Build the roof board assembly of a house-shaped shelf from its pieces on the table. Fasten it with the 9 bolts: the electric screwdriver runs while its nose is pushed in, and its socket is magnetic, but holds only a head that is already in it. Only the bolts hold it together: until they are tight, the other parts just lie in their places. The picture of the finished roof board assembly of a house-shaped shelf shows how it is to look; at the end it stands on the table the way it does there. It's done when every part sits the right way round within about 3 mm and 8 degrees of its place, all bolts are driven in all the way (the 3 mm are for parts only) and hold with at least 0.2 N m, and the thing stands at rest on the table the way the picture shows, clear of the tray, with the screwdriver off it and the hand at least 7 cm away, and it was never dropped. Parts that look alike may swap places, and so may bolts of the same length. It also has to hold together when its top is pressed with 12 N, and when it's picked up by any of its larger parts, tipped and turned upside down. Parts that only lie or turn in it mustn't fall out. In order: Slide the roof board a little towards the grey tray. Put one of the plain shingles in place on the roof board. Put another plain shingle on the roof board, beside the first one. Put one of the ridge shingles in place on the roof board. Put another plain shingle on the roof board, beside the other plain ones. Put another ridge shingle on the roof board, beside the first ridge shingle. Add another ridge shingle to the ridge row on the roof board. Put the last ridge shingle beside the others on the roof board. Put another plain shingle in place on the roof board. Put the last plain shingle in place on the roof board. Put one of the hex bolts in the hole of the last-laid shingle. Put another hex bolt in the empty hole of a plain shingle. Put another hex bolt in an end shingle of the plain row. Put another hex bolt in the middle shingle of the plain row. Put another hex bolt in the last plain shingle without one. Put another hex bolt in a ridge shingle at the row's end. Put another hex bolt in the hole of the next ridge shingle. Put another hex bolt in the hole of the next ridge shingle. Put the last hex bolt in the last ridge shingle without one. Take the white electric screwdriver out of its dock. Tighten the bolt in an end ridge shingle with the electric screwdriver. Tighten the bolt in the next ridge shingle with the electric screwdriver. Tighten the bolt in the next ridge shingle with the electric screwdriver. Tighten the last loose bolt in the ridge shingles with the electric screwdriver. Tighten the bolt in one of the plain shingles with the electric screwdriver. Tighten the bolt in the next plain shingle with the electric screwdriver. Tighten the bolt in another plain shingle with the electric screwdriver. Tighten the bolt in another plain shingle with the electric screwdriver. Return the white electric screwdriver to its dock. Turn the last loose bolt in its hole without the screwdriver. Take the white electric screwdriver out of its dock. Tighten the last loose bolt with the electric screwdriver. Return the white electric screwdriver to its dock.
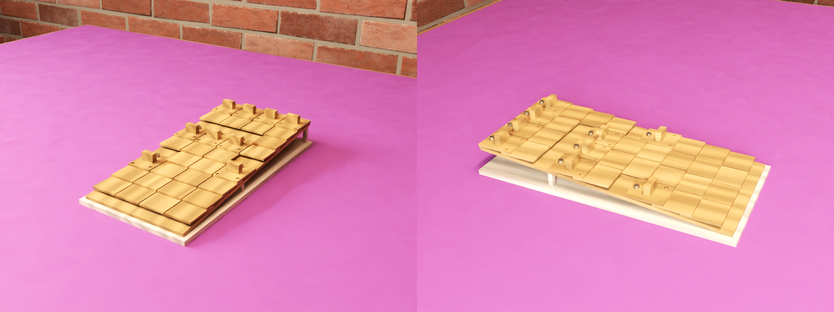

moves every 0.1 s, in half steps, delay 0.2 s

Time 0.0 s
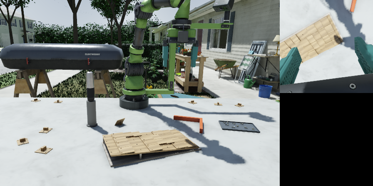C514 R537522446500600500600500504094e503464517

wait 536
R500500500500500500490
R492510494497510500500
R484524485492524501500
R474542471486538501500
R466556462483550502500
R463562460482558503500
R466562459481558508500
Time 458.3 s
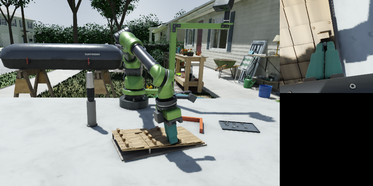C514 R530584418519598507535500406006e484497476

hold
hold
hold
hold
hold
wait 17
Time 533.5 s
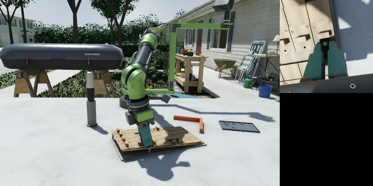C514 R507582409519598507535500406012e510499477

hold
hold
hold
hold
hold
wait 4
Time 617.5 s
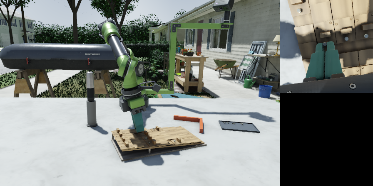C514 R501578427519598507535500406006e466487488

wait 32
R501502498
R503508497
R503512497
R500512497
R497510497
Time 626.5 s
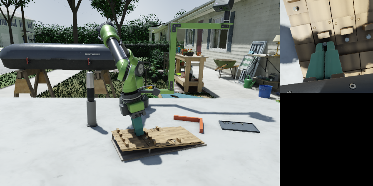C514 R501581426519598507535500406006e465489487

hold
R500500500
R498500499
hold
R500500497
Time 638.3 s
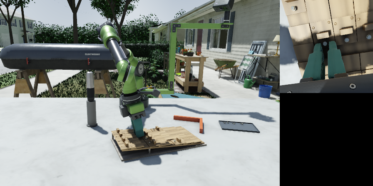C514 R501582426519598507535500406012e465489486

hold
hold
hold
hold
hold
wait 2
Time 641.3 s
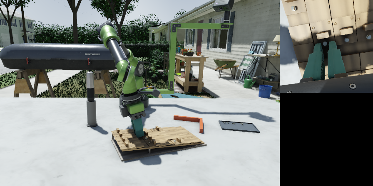C514 R501582426519598507535500406012e465489486

hold
hold
hold
hold
hold
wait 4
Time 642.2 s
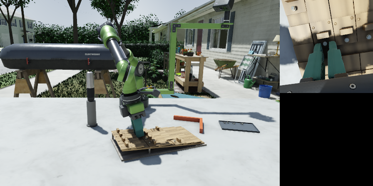C514 R501582426519598507535500406012e465489486

hold
hold
hold
hold
hold
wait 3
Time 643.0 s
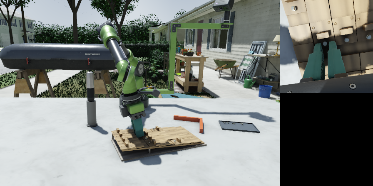C514 R501582426519598507535500406012e465489486

hold
hold
hold
hold
hold
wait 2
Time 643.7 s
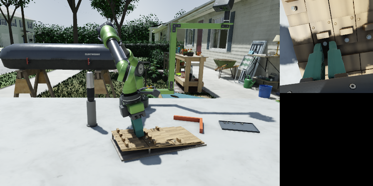C514 R501582426519598507535500406012e465489486

hold
hold
hold
hold
hold
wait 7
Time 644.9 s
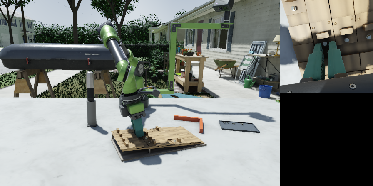C514 R501582426519598507535500406012e465489486

hold
hold
hold
hold
hold
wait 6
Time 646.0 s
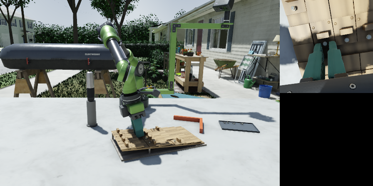C514 R501582426519598507535500406012e465489486

hold
hold
hold
hold
hold
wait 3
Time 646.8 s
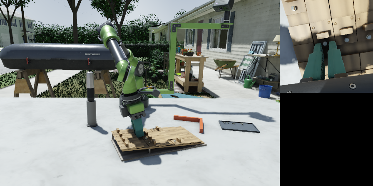C514 R501582426519598507535500406012e465489486

hold
hold
hold
hold
hold
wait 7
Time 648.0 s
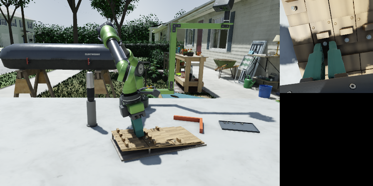C514 R501582426519598507535500406012e465489486

hold
hold
hold
hold
hold
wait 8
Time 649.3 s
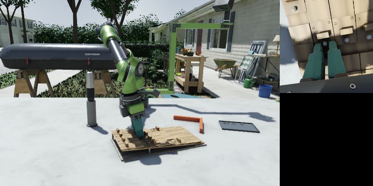C514 R501582426519598507535500406012e465489486

hold
hold
hold
hold
hold
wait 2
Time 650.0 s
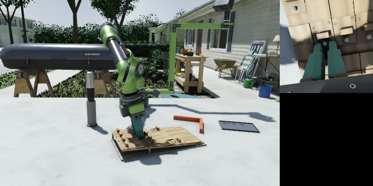C514 R501582426519598507535500406012e465489486

hold
hold
hold
hold
hold
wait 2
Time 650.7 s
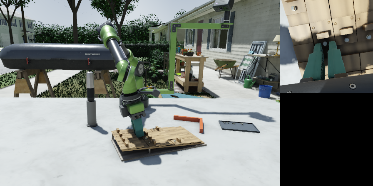C514 R501582426519598507535500406012e465489486

hold
hold
R500494500
R500480500
R502460507500494500503
R506444515500486500503
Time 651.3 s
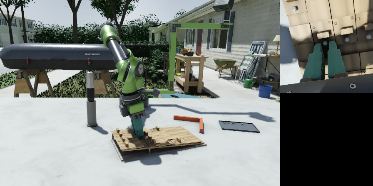C514 R501581426519598507535500406012e465489486

R509448533500470500503
R513470554500452500503
R514488565500440500503e494480526
R518494566500436500496
R518494566502436501500
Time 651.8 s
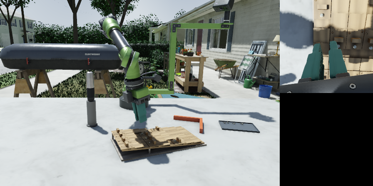C514 R503570435517598512559500420015e466482493

R518494566502438501500
R517494565501438498506
R517496565501438498500e499486520
R516496562502438501500
R513496560502436501500
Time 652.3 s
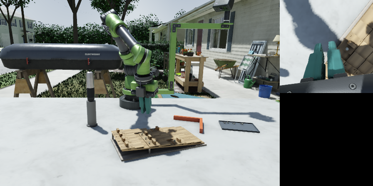C514 R507569451508598518592499462011e466476499

R513494557500436500500
R514496555500438500500e505486519
R518496554502438501500
R521496550502438501500
R526496547501438498500
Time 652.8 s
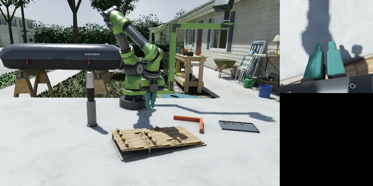C514 R512568469495598519597500526011e468472505

R528498541501438498500
R531500535500438500500e511498496
R532500531500438500500
R535500526500438500500
R538502523502438501500
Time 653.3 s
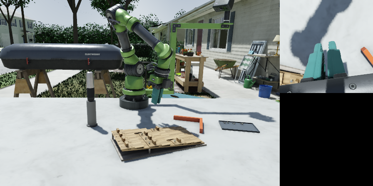C514 R519567480485598513565500576011e472469508

R543502520502438501500
R547504515500438500500e524510473
R551502510501436498500
R553500507501436498500
R557500503500438500500
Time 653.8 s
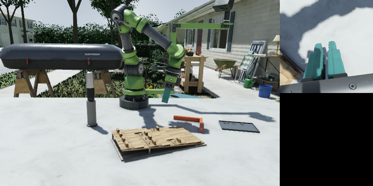C514 R531568486479598502512500599011e478470503

R561502501500438500500
R564502498498438499500e538518472
R563504492498438499500
R569506489501438498500
R574506488501438498500
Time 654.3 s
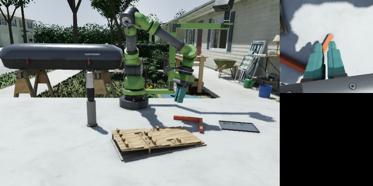C514 R547568486481598490454500589011e488474496

R577506485500438500500
R576508482498438499500e546528475
R578508481498436499500
R580506480500436500500
R582506482500438500500
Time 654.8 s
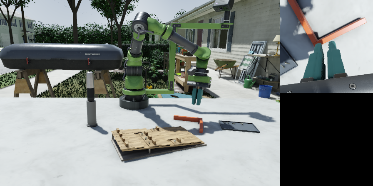C514 R567570482490598482412500548011e501480489

R581508483500438497500
R581508483500436497500e540536483
R578508484500436500500
R578506486500438500500
R578506486500438497500
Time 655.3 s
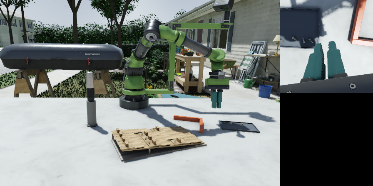C514 R589572477502598480400499490011e514489485

R566520489500446497500
R549540491500458500500
R531548494500474500500e521542486
R514542499
R504528501500498497500
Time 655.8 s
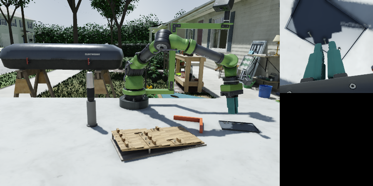C514 R605577475510598482415499447011e525499483

R500514500
hold
hold
hold
hold
hold
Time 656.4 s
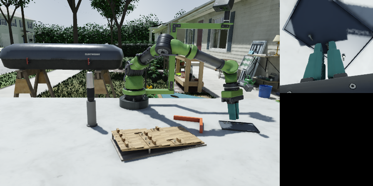C514 R607584474512598483418500443011e526503481

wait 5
R501502498
R504510488500498500500
R507516482500496500500
R506518487
R502516494
R501514498
R501510498
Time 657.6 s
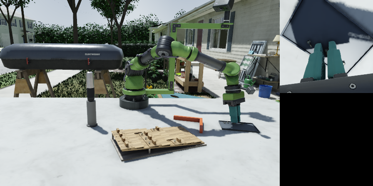C514 R608586472512598483419500442011e527505481

R500506500
hold
R500502500500500500496
hold
hold
R500502500500500500504
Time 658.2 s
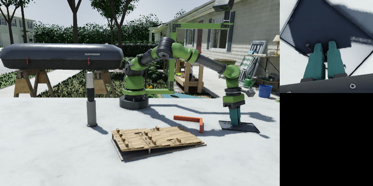C514 R608589471512598483419500442011e528507480

hold
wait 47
R502494501
R502482501
R500472500500506500500
R498470499500518500500
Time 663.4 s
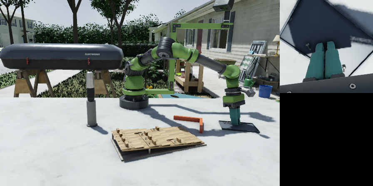C514 R608588471512598483419500442007e528506480

R497478497500532500500
R492490494500546500500e509498508
R491498492500556500500
R491502492500562500500
R491500492500562500500
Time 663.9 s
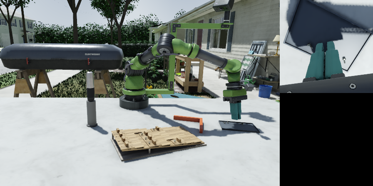C514 R607582471508598481408500462007e528503482

R488500496500562500500
R488500498500562500500e515508507
R490500497500562500500
R490500497502562501500
R490498497500562500500
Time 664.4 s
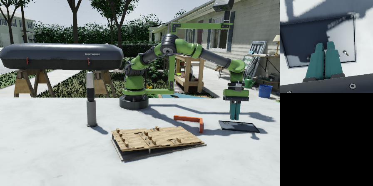C514 R605582469496598479402501519007e532503485

R491500498500562500500
R491500498499562502500e512514502
R492502501500562500500
R492502501500562500500
R492500501500562500500
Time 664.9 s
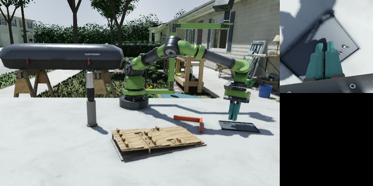C514 R602582468485598485429500571007e536506486

R493498502500562500500
R492498501500562500500
R494500501500562500500
R496500499500564500500e496512492
R494500501500564500500
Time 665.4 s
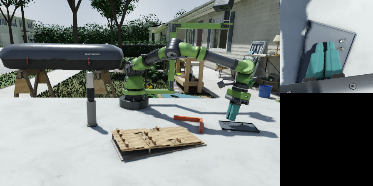C514 R600582469480598496480500598007e538507487

R494500498500562500500
R494498501500562500500
R496498499500562500500
R498500499501562498500
R498500499501562498500e483506483
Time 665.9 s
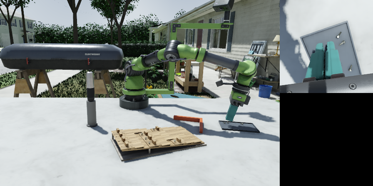C514 R598582469481598508539500592007e536509485

R499500502500562500500
R497502500500562500500
R500500500500562500500
R500500497500564500500
R500500497500564500500e474498484
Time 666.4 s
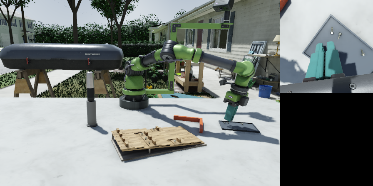C514 R598582469489598517583500555007e532510481

R500500497500562500500
R500500497500562500500
R499500494500562500500
R501498493500562500500
R501498493500562500500e474492491
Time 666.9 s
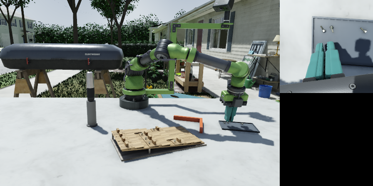C514 R598582468500598521600500499007e525508478

R499500494500560500500
R498506493500556500500
R499510494500548500500
R498518496500532500500
R498524499
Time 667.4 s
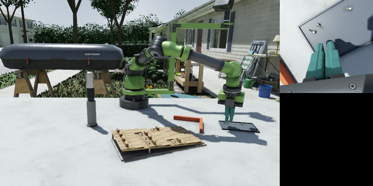C514 R598582466511598517584500446007e519505476

R498524499
R500520500500500500500
R500512500
hold
R500502500
